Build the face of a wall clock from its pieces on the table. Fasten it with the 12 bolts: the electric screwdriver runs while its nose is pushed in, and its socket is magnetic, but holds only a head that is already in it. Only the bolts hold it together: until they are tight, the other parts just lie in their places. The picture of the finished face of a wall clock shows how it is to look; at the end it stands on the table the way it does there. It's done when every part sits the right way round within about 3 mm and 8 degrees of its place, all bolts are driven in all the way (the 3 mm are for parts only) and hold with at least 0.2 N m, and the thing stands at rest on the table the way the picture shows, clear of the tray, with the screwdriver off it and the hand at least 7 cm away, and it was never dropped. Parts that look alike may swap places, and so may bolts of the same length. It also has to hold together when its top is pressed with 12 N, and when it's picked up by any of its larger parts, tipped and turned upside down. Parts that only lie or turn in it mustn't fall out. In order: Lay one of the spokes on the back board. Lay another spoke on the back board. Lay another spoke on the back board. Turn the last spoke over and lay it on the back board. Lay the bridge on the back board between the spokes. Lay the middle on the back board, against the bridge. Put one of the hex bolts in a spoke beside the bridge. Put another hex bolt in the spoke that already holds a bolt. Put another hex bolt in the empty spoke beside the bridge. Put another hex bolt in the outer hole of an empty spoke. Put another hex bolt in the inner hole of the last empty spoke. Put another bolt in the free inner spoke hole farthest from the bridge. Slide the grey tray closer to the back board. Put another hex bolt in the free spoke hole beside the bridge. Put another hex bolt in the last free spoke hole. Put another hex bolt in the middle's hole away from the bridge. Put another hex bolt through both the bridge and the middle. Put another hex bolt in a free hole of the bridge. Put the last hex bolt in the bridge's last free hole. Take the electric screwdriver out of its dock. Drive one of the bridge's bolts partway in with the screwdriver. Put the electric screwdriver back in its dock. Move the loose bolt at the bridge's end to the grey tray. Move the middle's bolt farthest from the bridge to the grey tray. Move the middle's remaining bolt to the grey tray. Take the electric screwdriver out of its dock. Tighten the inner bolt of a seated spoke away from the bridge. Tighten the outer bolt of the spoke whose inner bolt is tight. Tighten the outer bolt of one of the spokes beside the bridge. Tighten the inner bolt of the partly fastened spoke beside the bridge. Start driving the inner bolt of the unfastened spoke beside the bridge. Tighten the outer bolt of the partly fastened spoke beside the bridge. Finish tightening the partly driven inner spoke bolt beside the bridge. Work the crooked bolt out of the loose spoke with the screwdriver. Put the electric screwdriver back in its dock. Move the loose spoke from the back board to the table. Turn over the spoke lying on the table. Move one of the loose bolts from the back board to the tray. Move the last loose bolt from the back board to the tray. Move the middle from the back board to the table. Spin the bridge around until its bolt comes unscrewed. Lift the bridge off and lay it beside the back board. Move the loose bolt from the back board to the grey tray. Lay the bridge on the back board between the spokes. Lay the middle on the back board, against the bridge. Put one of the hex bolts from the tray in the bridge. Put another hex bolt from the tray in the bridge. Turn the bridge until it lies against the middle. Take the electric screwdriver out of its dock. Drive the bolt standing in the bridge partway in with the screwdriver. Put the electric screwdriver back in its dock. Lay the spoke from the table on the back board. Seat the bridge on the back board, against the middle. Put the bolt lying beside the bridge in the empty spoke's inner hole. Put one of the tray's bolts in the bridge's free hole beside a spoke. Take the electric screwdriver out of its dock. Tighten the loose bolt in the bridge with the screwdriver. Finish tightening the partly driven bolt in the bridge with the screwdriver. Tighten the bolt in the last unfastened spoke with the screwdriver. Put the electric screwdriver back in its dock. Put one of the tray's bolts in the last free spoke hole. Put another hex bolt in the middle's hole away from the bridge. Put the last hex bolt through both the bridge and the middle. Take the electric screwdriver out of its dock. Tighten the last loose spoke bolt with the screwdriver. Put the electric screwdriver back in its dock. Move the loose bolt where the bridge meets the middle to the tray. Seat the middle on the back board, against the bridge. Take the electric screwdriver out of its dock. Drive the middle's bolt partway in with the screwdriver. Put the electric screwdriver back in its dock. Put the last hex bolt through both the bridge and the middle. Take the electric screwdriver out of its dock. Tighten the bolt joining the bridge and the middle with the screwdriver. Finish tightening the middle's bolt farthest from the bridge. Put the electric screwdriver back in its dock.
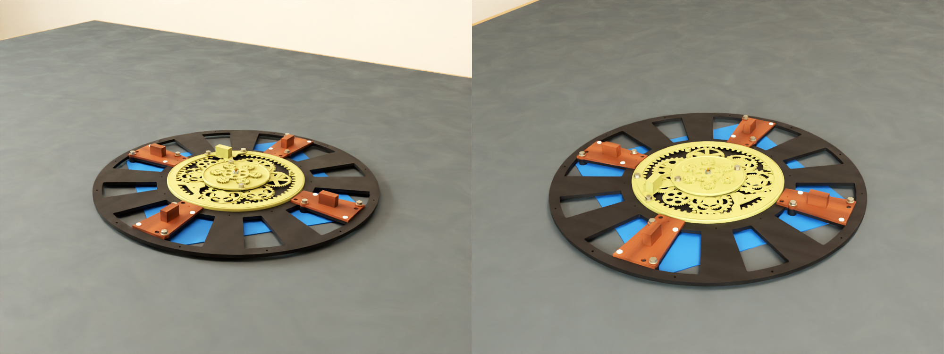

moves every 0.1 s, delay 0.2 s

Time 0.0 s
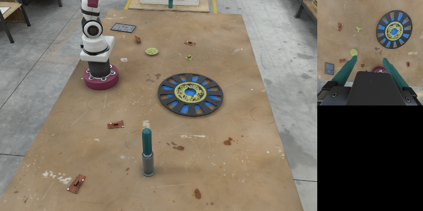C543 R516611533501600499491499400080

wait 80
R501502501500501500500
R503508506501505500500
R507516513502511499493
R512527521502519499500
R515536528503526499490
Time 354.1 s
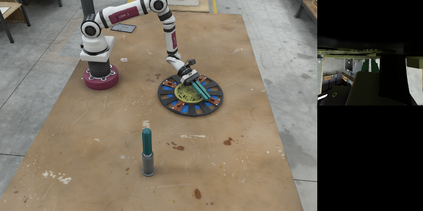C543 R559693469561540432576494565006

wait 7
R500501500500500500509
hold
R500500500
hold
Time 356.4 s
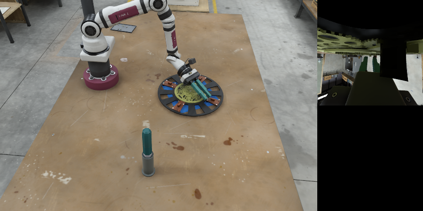C543 R559691469561540432576494565015

R500499500500500500496
hold
hold
hold
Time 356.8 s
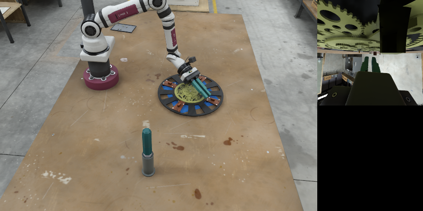C543 R559690469561540432576494565009

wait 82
R500498501
R499494503501500501500
R494491510502500502500
R486491523503500503500
R478494535505500505500
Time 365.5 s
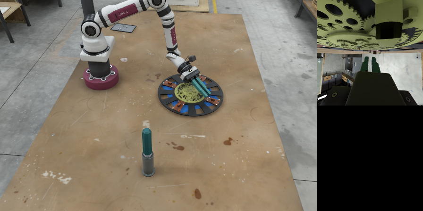C543 R558688470561541432576494565009

R473498543506500507500
R469501547507500508500
R468503548507500508500
R468504548508500508500
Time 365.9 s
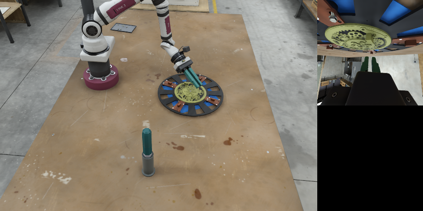C543 R549686485558550436576495565009

R468504550508500508500
R468504550508500508500
R468503549508500508500
R468502549508500509500
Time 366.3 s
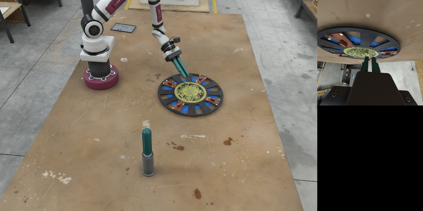C543 R535687505552562442576497565009

R468503549508499509500
R468503549508499508500
R468503549508500508500
R468502550508500509500
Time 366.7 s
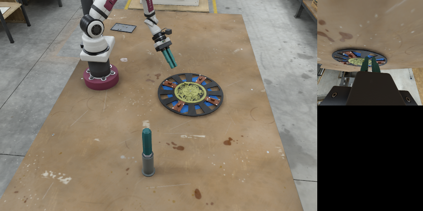C543 R521688525545573449576499565009

R468502551508499509500
R468502551509499508500
R468502551509499508500
R467501551508500509500
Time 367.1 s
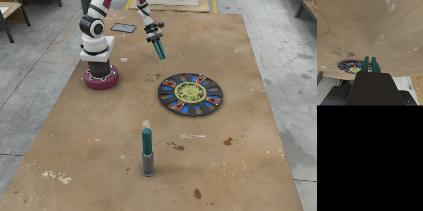C543 R507688545538582457575500566009

R467501550508500509500
R468501551509499509500
R468502551509499508500
R468502551509499508500
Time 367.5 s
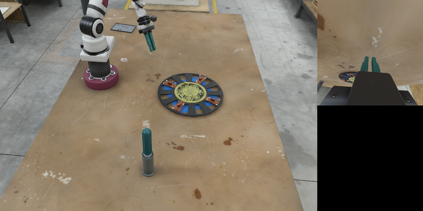C543 R495688563530589465575501566009

R468502551509499508500
R469501552509499508500
R469501551508499508500
R468501552509499509500
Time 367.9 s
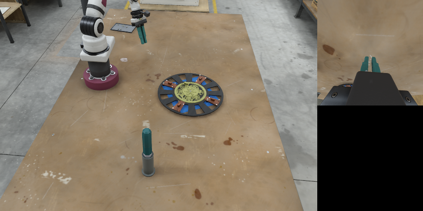C543 R480689586520595477573501568009

R467501552509499508500
R467500553509499508500
R467500553509499508500
R467500553509499508500
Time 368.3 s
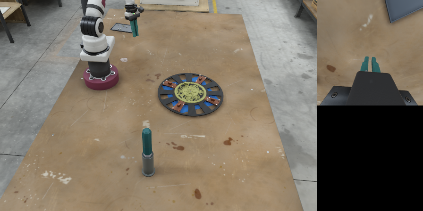C543 R466689607510599487572501569009

R468500552509499508500
R469500552510499508500
R468499552510499508500
R468498551509499507500
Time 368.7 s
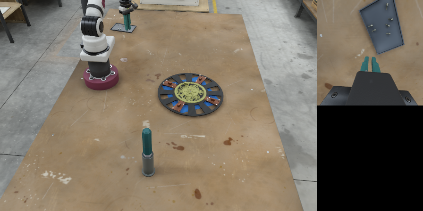C543 R453689628500600498571502570009

R470499549509499507500
R472501546509499507500
R475502541508499506500
R480504531506500504500
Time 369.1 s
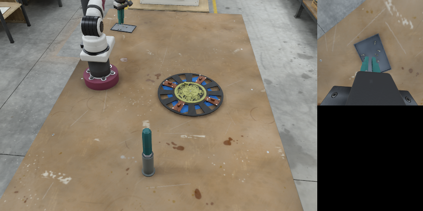C543 R441688646491599507570501571009

R488507519505500503500
R495507509
R498504504
R499501502
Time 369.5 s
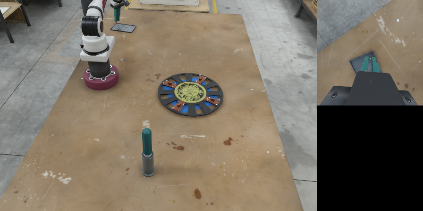C543 R433690659485598515569500572009

hold
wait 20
R501501500
R503504497
R504507495
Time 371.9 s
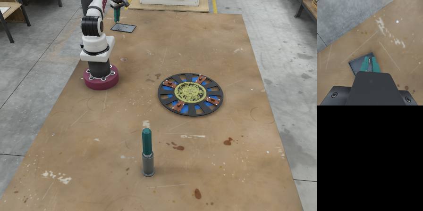C543 R432691659484597516569499572009

R504508495
R504509496
R502508497
R501506499
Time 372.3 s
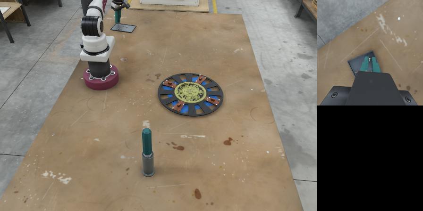C543 R434693658484597516569499572009

R500505500
R500504500
hold
R500501500500499500491
